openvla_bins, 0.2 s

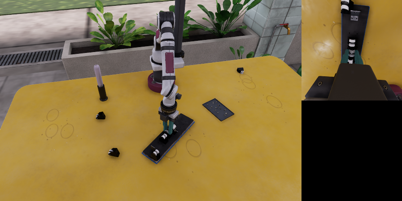R 80 138 1016, 3 73 68, -77 -42 49, 18. Camera 860, -2 -73 -68

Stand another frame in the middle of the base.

126 133 128 128 128 128 0
